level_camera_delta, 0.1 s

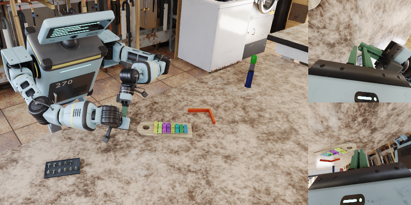R -129 796 1065, 13 75 65, -98 0 20, 4. L -123 774 1093, -11 83 -55, -2 -55 -83, 16. Base. Camera 915, 1 53 85, 100 -3 0

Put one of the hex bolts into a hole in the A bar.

R500500500500500500496 L500500500499503498500 B500500500
